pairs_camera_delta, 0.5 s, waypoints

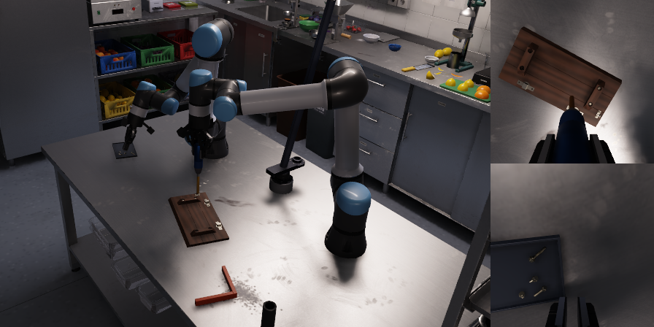R -536 -83 2231, -37 91 19, 32 32 -89, 10. L -169 -47 1795, -7 87 49, -75 -37 56, 32. Camera 1892, 5 -87 -50

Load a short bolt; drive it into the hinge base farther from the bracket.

R: position x=-38 y=-5 z=+44 rotation rx=+7.6 ry=-8.6 rz=+6.5 | L: position x=+0 y=-1 z=+0 grip=-10
